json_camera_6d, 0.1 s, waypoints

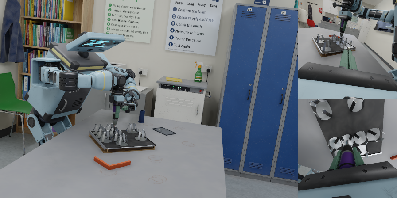R -195 92 1911, -9 98 20, 44 22 -87, 33. L -173 69 2241, -23 16 -96, -97 -15 21, 2. Base. Camera 649, 11 -97 -20
{"right": {"position": [-0.195, 0.092, 1.911], "rotation": [0.892, -0.008, 0.453, 0.443, 0.219, -0.869], "gripper": 0.033}, "left": {"position": [-0.173, 0.069, 2.241], "rotation": [0.111, -0.976, -0.188, -0.966, -0.150, 0.211], "gripper": 0.002}, "base": [0.000, 0.000, 0.000]}

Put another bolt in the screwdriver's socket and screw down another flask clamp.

{"right": {"position": [-0.194, 0.073, 1.906], "rotation": [0.891, 0.001, 0.454, 0.442, 0.224, -0.869], "gripper": 0.000}, "left": {"position": [-0.185, 0.078, 2.193], "rotation": [0.105, -0.975, -0.194, -0.965, -0.147, 0.217], "gripper": 0.000}, "base": [0.000, 0.000, 0.000]}
